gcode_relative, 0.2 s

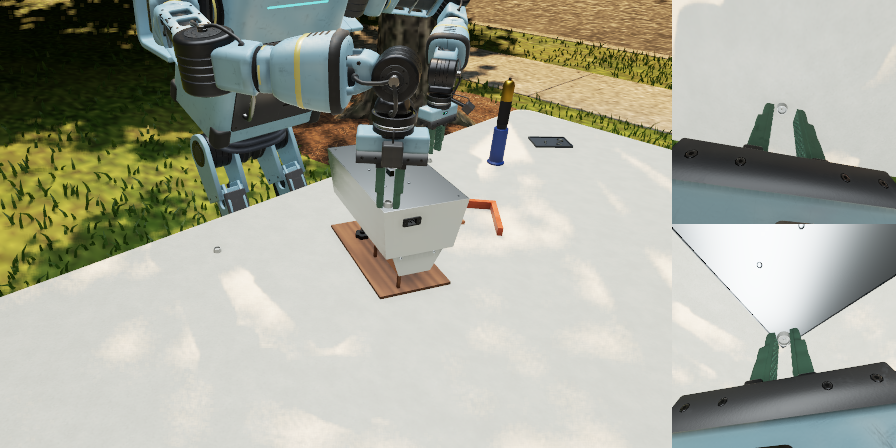R 629 -193 204, 0 0 -100, 72 69 0, 16. L 291 356 46, -1 0 -100, 0 -100 0, 25. Base. Camera 1162 -787 620, -64 58 -51, 66 75 1

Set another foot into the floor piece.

T1 G91 G1 X-0.2 Y1.3 Z-1.8 A0.0 B0.0 C0.0 S12.8
